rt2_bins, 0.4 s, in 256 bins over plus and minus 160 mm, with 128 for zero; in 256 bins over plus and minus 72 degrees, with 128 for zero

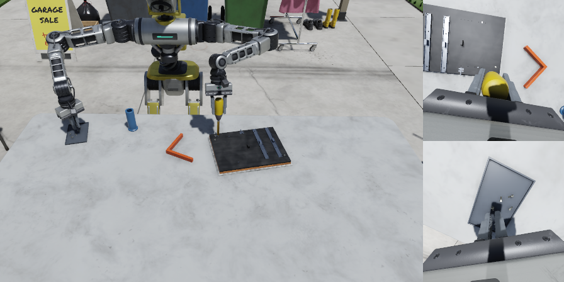R 398 -418 31, -1 0 -100, 75 -66 -1, 8. L 458 256 166, 37 3 -93, 9 -100 0, 37. Base. Camera 1570 227 978, -75 0 -66, -1 100 0

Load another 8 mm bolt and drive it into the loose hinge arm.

0 129 129 118 128 128 129 234 128 128 127 128 128 128 191 128 128 128
